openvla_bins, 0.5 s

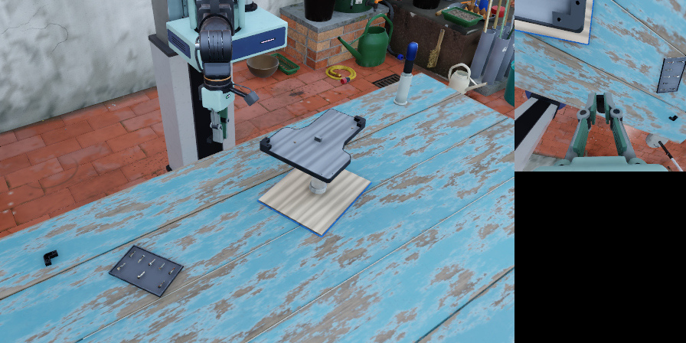R -93 -94 1147, 0 83 56, -44 50 -74, 12. Base. Camera 878, 0 -76 -65

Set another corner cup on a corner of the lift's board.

213 90 145 132 144 134 0 128 128 128
